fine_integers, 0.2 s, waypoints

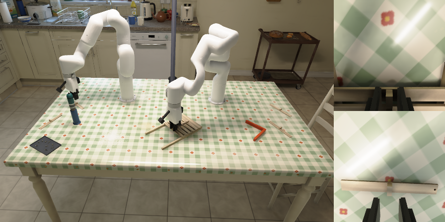R 159 -678 75, 0 0 -100, -60 -80 0, 24. L 435 16 47, 0 0 -100, -76 -65 0, 20. Camera 1507 12 891, -82 -3 -57, -4 100 1
15947,-67815,7534,29796,-9951,6,2393,43456,1626,4656,-28506,13166,37,1986

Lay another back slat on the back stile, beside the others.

15942,-67819,7538,29797,-9966,-8,2391,43458,1629,4856,-28516,13159,38,1992
